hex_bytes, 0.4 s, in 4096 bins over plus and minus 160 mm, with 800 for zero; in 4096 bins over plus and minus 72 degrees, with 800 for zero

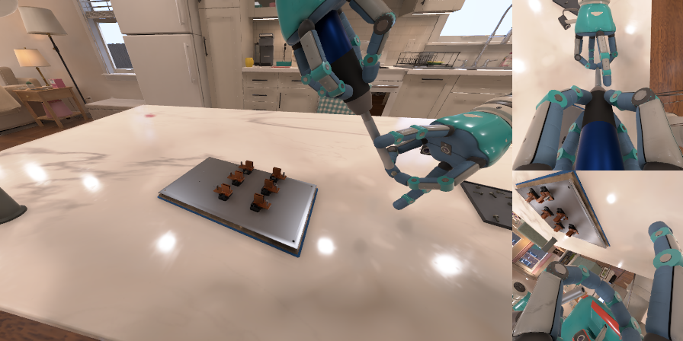R 206 154 208, -81 58 -10, 12 0 -99, 0, tips 0 -5 110, 75 0 122, 0 6 110, -75 0 122. L 116 28 235, 59 79 -18, 53 -54 -65, 23, tips 0 19 121, 18 0 121, 0 -18 121, -19 0 122. Base. Camera 263, 0 56 83, 100 0 0

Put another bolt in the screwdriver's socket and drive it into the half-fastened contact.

800800800800800800FFF8008008008008008008008008008008008008117F985E8047FF82DEDD80080080080080080D800800800800800800800800800
